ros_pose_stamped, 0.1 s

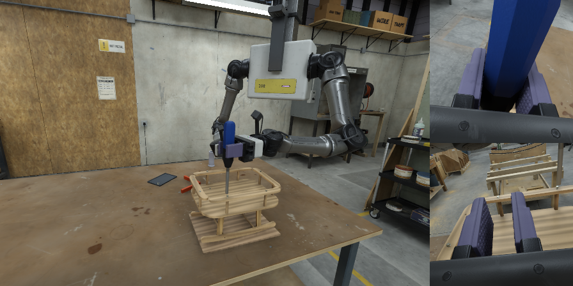R 427 -42 272, 60 78 17, 79 -61 0, 22. L 650 43 351, 88 -47 -1, -47 -88 0, 32. Base. Camera 1154 319 519, -82 -51 -25, -54 84 3
right_pose: {position: {x: 0.4275, y: -0.0423, z: 0.2715}, orientation: {x: -0.577, y: -0.287, z: -0.686, w: 0.337}}
right_gripper: {position: 0.0224}
left_pose: {position: {x: 0.6503, y: 0.0428, z: 0.3512}, orientation: {x: 0.690, y: -0.173, z: 0.682, w: 0.172}}
left_gripper: {position: 0.0318}
base: {forward: 0.0000, left: 0.0000, turn_left: 0.000}

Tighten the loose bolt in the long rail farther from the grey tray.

right_pose: {position: {x: 0.4280, y: -0.0423, z: 0.2716}, orientation: {x: -0.577, y: -0.287, z: -0.686, w: 0.337}}
left_pose: {position: {x: 0.6514, y: 0.0431, z: 0.3507}, orientation: {x: 0.690, y: -0.173, z: 0.682, w: 0.172}}
left_gripper: {position: 0.0199}
base: {forward: 0.0000, left: -0.0001, turn_left: 0.000}
